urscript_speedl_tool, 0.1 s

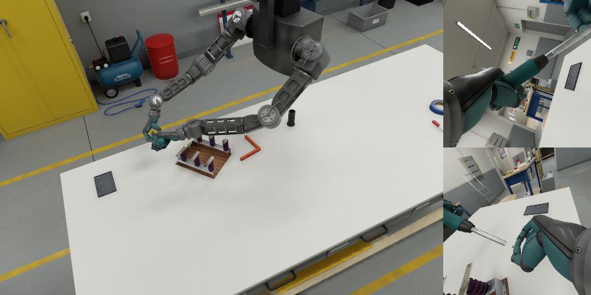R -440 1211 1250, 48 58 -66, -86 14 -50, 0, tips 19 39 106, 20 51 108, 7 44 66, -10 42 59. L -406 1108 1072, -55 53 -65, 79 57 -21, 0, tips 36 -63 103, 20 -35 71, 6 -34 70, -9 -31 64. Base. Camera 1340, -6 71 70, 100 8 0

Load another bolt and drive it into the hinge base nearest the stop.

speedl(in_tool([0.000, 0.000, 0.000, 0.00, 0.00, 0.00]), a=5) # right
rq_move(255) # right
set_thumb([0.000, 0.000, 0.000]) # right
set_index([0.000, 0.000, 0.000]) # right
set_middle([0.000, 0.000, 0.000]) # right
set_ring([0.000, 0.000, 0.000]) # right
speedl(in_tool([0.015, -0.004, 0.008, 0.00, 0.00, 0.00]), a=5) # left
rq_move(255) # left
set_thumb([0.000, 0.000, 0.000]) # left
set_index([0.000, 0.000, 0.000]) # left
set_middle([0.000, 0.000, 0.000]) # left
set_ring([0.000, 0.000, 0.000]) # left
set_base([0.000, 0.000, 0.00])
